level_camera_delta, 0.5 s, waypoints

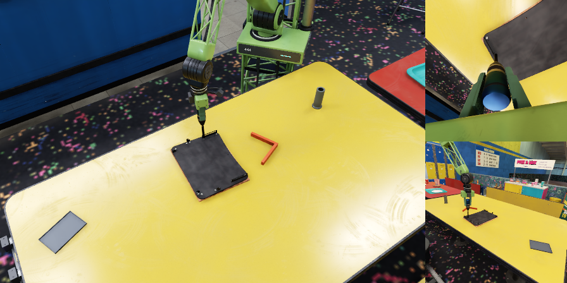R -77 1055 1119, 1 100 0, 21 0 -98, 36. Base. Camera 1971, -2 73 68, 100 3 0

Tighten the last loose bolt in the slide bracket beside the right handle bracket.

R500500500499471501490 B500500500
